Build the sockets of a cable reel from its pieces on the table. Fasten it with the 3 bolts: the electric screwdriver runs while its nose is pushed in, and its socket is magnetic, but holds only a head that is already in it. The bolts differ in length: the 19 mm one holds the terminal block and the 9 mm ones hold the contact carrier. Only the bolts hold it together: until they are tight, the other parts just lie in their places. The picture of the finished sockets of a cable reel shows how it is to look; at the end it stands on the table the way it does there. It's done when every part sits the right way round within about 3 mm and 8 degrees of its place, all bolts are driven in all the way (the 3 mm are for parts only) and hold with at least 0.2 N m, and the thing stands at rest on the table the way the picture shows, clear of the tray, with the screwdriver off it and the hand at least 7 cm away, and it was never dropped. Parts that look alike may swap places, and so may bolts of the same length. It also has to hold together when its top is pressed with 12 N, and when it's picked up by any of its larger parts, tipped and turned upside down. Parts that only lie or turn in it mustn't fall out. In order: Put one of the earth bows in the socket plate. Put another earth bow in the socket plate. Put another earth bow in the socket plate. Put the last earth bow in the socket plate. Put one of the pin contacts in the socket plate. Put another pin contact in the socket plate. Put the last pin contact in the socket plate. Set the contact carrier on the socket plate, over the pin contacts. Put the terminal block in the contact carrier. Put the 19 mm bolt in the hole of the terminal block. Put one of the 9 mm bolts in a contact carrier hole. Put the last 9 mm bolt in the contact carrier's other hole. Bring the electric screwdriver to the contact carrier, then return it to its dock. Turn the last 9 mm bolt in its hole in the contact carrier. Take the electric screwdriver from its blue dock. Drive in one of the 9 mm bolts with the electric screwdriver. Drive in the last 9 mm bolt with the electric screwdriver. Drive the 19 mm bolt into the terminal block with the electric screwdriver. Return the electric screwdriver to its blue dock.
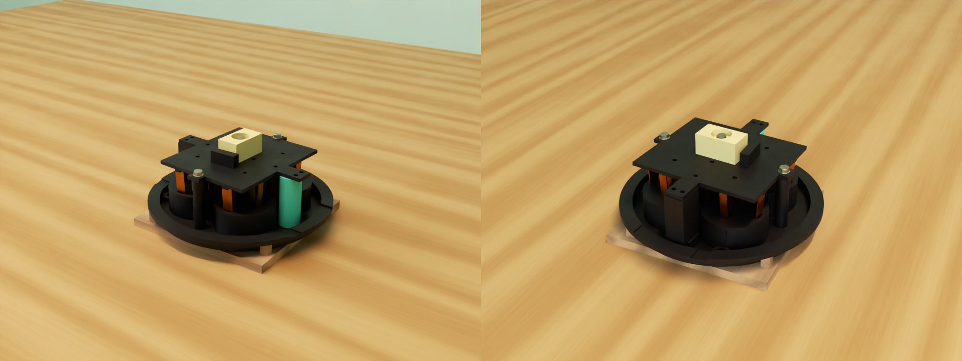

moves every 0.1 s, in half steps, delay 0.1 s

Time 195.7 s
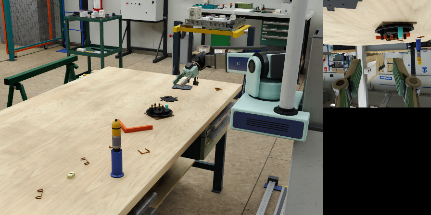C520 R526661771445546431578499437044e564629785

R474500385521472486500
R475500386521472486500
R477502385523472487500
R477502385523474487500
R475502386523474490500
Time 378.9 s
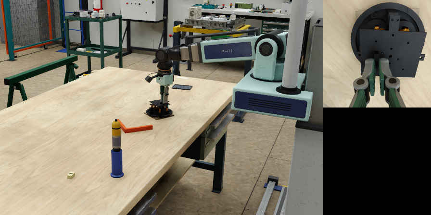C520 R506669723499600501442499581004e526606709

hold
R500504500
hold
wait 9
R500502500
R500504500
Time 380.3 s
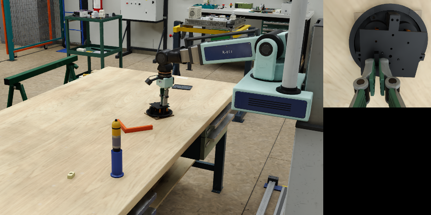C520 R505670723499600500442499581004e526608709

R500506500
hold
hold
R500502500
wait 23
R500502500500500500514
R500502500500500500510
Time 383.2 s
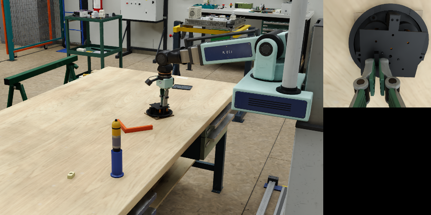C520 R505671723499600500442499581004e526608709

hold
hold
hold
hold
hold
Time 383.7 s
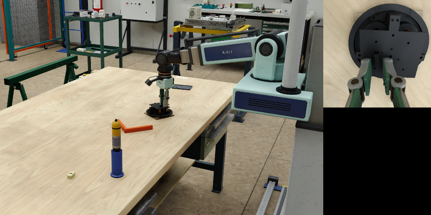C520 R506671723499600500442499581016e526609709

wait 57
R500496500
R500484500
R491472495
R466464485500504500500
R437466473500506500500
R410474462500510500500
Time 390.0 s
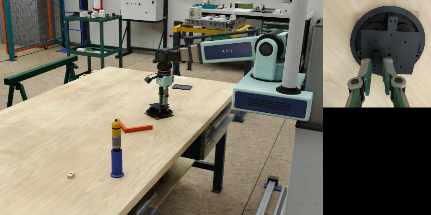C520 R502667721499600501443499582016e522604708

R395484455500512500500
R388492452500512500500
R386494448500512500500
R387496443500514500500
R389496440499514502540
